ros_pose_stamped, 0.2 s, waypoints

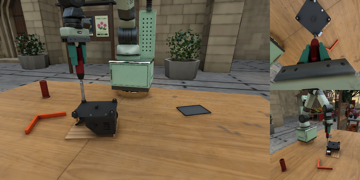R 412 -122 275, 0 0 -100, 93 -36 0, 30. Camera 934 229 353, -92 -21 -32, -22 97 0
pose: {position: {x: 0.4122, y: -0.1220, z: 0.2755}, orientation: {x: -0.823, y: -0.568, z: -0.001, w: 0.000}}
gripper: {position: 0.0301}

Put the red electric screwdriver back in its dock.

pose: {position: {x: 0.4040, y: -0.1379, z: 0.2951}, orientation: {x: -0.823, y: -0.568, z: 0.000, w: 0.000}}
gripper: {position: 0.0002}
